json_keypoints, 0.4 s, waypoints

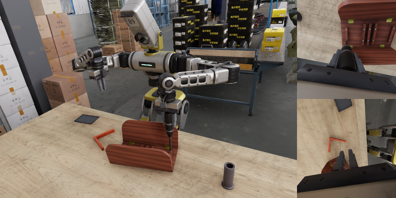R 346 -166 1043, 0 0 -100, -100 -3 0, 14. L 392 283 949, 2 0 -100, 3 -100 0, 37. Base. Camera 1087 664 1462, -74 -52 -43, -53 84 -10
{"right": {"points": [346.5, -166.4, 1162.5, 363.2, -165.4, 1042.5, 329.1, -166.4, 1042.6]}, "left": {"points": [390.2, 282.9, 1069.2, 392.9, 254.8, 949.1, 391.4, 311.8, 949.3]}, "base": [0.0, 0.0, 0.000]}

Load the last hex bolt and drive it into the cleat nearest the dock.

{"right": {"points": [346.8, -165.9, 1162.8, 363.5, -165.1, 1042.7, 329.5, -166.0, 1042.8]}, "left": {"points": [389.7, 283.4, 1065.5, 390.7, 273.9, 945.4, 390.2, 293.9, 945.5]}}
